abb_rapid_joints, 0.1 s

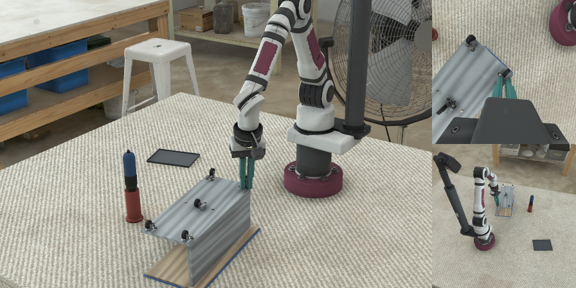R joints -4 22 113 -27 63 128, 322 -9 140, -14 -15 -98, -72 69 0, 6. Camera 1475 824 887, -71 -57 -41, -61 79 -3
MoveAbsJ [-4.4,22.1,113.4,-26.9,63.1,127.5], vmax, fine, tool0;
g_MoveTo 6.1;

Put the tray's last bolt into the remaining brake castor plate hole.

MoveAbsJ [-4.6,22.2,113.6,-27.3,62.8,127.9], vmax, fine, tool0;
g_MoveTo 3.8;
